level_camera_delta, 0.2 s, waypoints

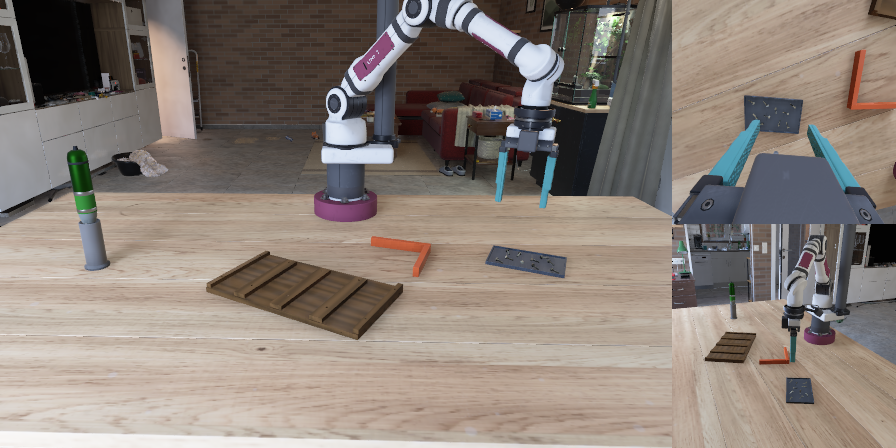R 357 268 884, -2 100 1, -89 -2 46, 70. Camera 410, 0 34 94, 100 0 0

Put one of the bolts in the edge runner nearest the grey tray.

R525508512500500499500
